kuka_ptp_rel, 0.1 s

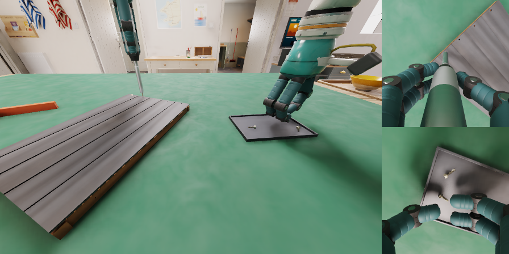R joints 105 75 -86 122 85 -76 -47, 441 -217 18, 3 -5 -100, -47 88 -5, 10, tips 0 -14 129, 12 13 131, -12 13 130. L joints 108 55 -61 87 -89 101 -103, 567 145 148, 1 0 -100, -94 -35 -1, 19, tips 0 20 145, 12 -16 147, -12 -16 146. Torso joints 372. Base. Camera 183 -1 155, 84 -1 -54, -1 -100 0

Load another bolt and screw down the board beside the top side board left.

R: GRIP(10.5)
L: PTP_REL {A1 -0.12, A2 -0.03, A3 -0.05, A4 0.01, A5 -0.10, A6 -0.12, A7 -0.01}
L: GRIP(3.8)
